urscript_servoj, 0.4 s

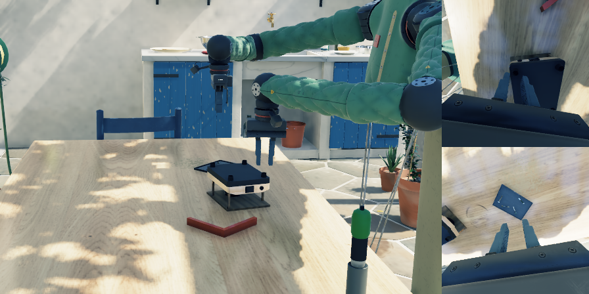R joints 70 46 -77 117 77 -95 72, 671 -148 211, 0 0 -100, -4 -100 0, 29. L joints 58 62 -74 126 70 -88 -34, 593 280 135, 1 0 -100, 99 -10 1, 24. Torso joints 726. Camera 951 1983 593, -13 -96 -24, -99 13 2
servoj([1.2276, 0.7950, -1.3395, 2.0480, 1.3462, -1.6587, 1.2518]) # right
rq_move(188) # right
servoj([1.0116, 1.0830, -1.2866, 2.1979, 1.2277, -1.5359, -0.5907]) # left
rq_move(200) # left
set_torso([0.726])

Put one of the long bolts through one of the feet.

servoj([1.2090, 0.8160, -1.3448, 2.0724, 1.2932, -1.6149, 1.2121]) # right
